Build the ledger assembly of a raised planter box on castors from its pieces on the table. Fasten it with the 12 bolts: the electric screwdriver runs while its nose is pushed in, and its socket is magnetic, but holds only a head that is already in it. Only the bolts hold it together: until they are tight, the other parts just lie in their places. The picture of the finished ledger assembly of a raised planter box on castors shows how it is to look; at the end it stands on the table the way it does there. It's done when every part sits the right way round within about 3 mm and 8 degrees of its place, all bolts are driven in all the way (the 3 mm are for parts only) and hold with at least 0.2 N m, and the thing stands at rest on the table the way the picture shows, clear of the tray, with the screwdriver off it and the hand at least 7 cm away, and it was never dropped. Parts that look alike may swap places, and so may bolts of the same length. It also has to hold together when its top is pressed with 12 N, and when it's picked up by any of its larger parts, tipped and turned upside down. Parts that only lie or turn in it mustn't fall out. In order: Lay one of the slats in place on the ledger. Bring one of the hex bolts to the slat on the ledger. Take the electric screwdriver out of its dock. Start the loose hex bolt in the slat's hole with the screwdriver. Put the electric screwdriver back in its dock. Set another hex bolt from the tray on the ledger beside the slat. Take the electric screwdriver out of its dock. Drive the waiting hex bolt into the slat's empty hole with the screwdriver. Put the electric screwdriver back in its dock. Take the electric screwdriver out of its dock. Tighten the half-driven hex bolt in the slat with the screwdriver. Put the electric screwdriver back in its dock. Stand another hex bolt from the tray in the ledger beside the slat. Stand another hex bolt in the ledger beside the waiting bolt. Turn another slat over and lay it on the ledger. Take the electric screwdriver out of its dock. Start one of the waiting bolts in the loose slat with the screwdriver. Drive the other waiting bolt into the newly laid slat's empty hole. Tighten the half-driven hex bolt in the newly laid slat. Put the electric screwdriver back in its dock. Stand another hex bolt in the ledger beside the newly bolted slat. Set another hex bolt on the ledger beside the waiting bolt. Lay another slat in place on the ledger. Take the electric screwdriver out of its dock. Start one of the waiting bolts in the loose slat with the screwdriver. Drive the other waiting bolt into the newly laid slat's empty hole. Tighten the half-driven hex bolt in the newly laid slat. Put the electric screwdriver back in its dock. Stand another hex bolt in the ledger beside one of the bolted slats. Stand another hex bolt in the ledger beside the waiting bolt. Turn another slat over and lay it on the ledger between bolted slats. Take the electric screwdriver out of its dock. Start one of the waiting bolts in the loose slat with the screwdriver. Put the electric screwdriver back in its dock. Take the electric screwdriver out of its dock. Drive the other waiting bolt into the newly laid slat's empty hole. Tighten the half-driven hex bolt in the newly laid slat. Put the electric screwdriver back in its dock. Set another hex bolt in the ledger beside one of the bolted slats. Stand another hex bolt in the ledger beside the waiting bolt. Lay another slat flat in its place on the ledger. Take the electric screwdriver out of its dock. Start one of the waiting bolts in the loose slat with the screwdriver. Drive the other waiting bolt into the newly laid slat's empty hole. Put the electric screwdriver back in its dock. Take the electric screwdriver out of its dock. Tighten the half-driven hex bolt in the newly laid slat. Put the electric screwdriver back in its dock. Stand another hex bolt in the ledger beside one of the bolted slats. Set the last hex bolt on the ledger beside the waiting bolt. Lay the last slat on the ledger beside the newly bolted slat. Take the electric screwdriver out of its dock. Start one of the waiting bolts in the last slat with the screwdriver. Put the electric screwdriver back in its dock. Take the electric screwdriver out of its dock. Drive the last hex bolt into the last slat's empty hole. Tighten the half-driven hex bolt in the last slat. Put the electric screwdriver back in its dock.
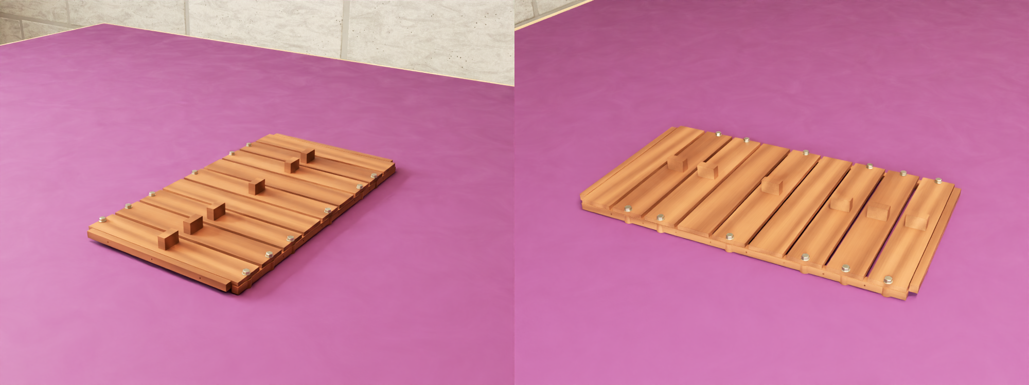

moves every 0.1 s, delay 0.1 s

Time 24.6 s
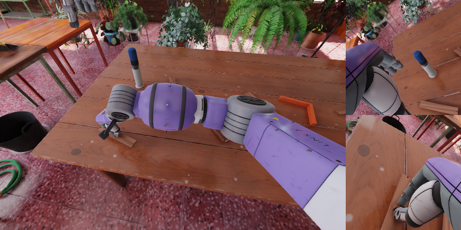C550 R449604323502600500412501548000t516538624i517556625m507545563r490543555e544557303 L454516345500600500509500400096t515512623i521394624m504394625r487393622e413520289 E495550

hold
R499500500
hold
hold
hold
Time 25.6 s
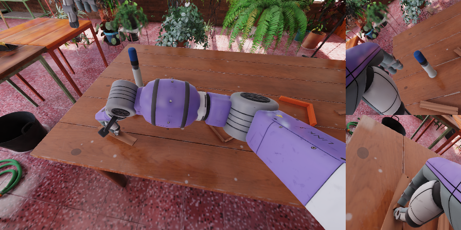C550 R451600323502600500412501548000t516538624i517556625m507545563r490543555e546555304 L454516345500600500509500400096t515512623i521394624m504394625r487393622e413520289 E495550

R545497498500504500500i501490496
R546497497500504500500
R547498497499504500500e545503491
R547499497499504500500
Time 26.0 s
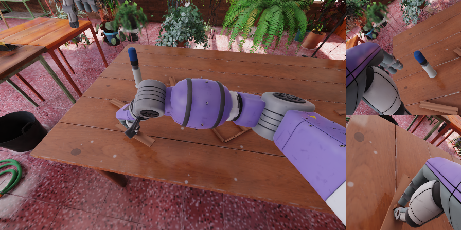C550 R470598322501600501416500554000t516538624i516556625m507545563r490543555e563555303 L454516345500600500509500400096t515512623i521394624m504394625r487393622e412520289 E495550

R547499500500504500500
R547497504500505500500
R545496508499505500500
R545497513499505500500
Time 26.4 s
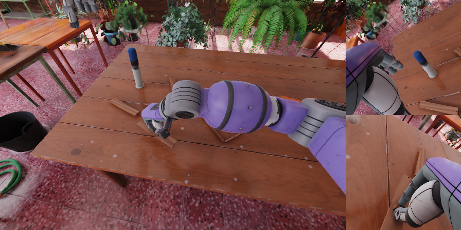C550 R490597323500600501420500559000t516538624i516556625m507545563r490543555e582555298 L454516345500600500509500400096t515512623i521394624m504394625r487393622e412520289 E495550

R542497519500505500500
R540496523500505500500
R537496527499505499500
R535496529499505499500
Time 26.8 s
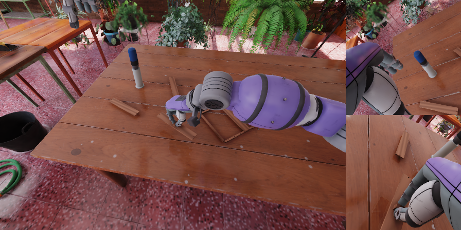C550 R506596330500600501424500564000t516538624i516556625m507545563r490543555e596550291 L454516345500600500509500400096t515512623i521394624m504394625r487393622e412520289 E495550

R532496532500505500500
R530496535501505500500
R529497535500504500500
R528498533500504500500
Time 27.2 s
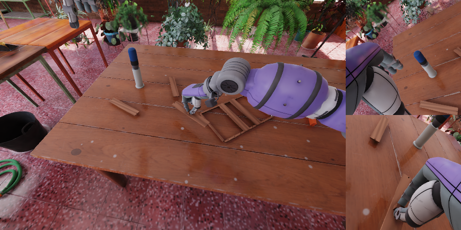C550 R521594345500600500429500570000t516538624i516556625m507545563r490543555e602546288 L454516345500600500509500400096t515512623i521394624m504394625r487393622e412520289 E495550

R522498526501504500500
R515498518501503500500
R508499509
R503500503
